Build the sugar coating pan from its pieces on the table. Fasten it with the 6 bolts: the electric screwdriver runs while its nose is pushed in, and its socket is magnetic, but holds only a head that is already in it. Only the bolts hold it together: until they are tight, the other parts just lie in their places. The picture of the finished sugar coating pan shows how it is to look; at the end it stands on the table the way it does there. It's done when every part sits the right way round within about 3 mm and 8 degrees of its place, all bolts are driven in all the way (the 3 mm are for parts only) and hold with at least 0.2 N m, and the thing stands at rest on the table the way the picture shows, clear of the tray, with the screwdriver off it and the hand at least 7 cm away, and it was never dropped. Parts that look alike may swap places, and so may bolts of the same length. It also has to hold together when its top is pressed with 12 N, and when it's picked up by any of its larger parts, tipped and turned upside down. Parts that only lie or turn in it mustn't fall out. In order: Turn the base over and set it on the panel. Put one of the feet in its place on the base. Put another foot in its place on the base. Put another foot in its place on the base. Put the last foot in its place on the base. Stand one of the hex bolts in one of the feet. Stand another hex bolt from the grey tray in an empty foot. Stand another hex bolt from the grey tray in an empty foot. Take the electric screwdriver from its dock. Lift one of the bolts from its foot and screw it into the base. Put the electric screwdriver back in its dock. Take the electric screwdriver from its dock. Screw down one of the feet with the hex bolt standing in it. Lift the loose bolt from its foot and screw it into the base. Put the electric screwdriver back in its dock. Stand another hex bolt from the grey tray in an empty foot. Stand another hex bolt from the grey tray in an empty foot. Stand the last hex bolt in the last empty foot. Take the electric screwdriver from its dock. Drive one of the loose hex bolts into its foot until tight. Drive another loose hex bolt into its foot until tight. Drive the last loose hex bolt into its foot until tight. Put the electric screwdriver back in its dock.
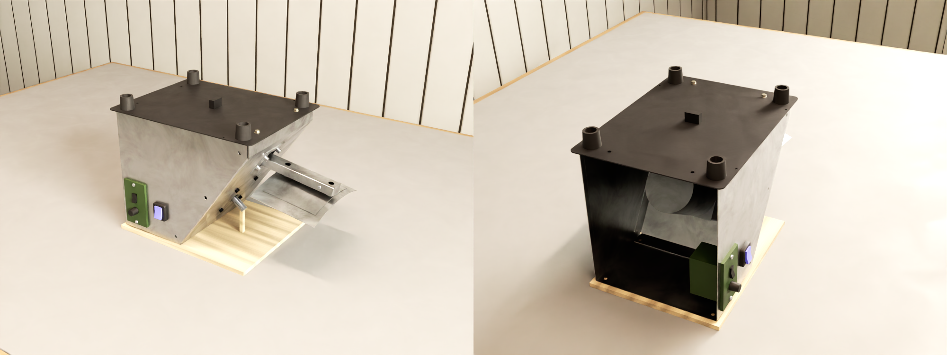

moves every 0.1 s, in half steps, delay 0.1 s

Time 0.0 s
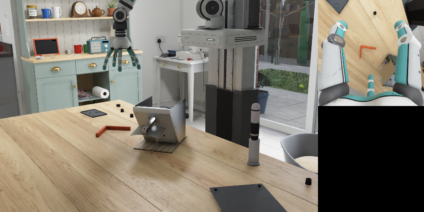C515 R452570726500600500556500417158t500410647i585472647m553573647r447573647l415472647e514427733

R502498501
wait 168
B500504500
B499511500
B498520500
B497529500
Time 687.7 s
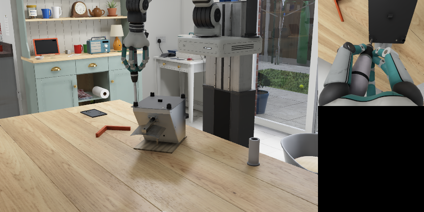C515 R476558626494599511527512405017t500468649i515497645m506505640r495509641l483503645e528440690

Ri488499494
Rm490494493
Ri486501492m491490491l526481487
R501496503
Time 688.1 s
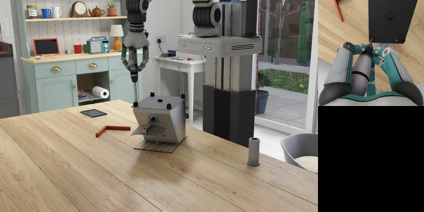C515 R476558626494599511527512405017t500468649i515497645m506506640r495509641l483503645e528440690

Ri487499494m491494494l525480488
hold
Ri488499494
Ri486501492m491490491l526481487
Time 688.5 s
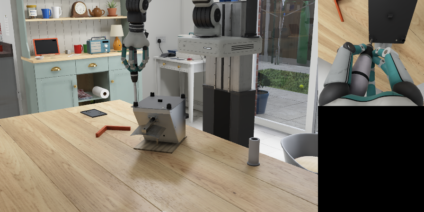C515 R476558626494599511527512405017t500468649i515497646m506506640r495509641l483503645e528440690

hold
Ri487499493m491494493l525480488
hold
R502498504
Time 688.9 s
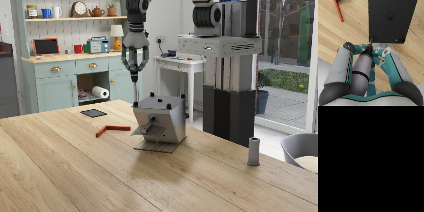C515 R476558626494599511527512405017t500468649i515497645m506505640r495509641l483503645e528440690

Rm490494493
R501500506i486500492m491490491l526481487
hold
R498498506i488499494m491494494l525480488
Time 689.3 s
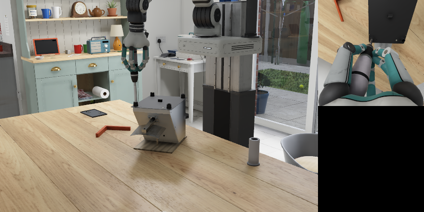C515 R476558626494599511527512405017t500468649i515497645m506505640r495509641l483503645e528439690

R498498503
R497498501
R498498499i486501493m491490491l526481487
R501496498
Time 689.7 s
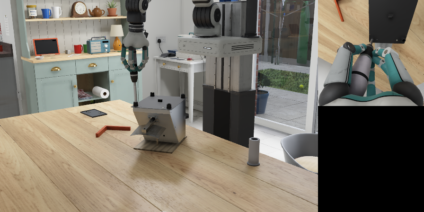C515 R475558626494599511527512405017t500468649i515497645m506505640r495509641l483503645e528440690

R506496499i487499494m491494494l525480488
R506498502
R507496505
R504496508m490494493
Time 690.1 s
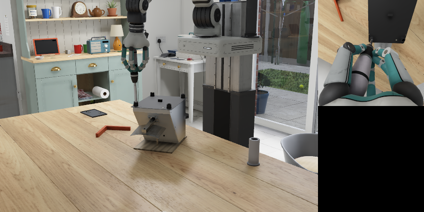C515 R476559626494599511527512405017t500468649i515497646m506505640r495509641l483503645e528440689

R502496508i486501492m491490491l526481487
R499498509
R495500507i487499493m491494493l525480488
R495498504
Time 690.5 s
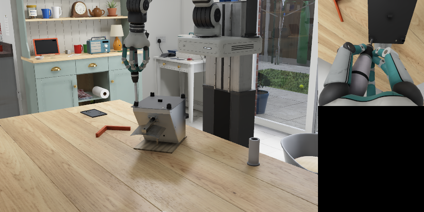C515 R476559626494599511527512405017t500468649i515497645m506505640r495509641l483503645e528439690

R494498501
R500498500i486501492m491490491l526481487
R504498501
R504498501i488499494m491494494l525480488
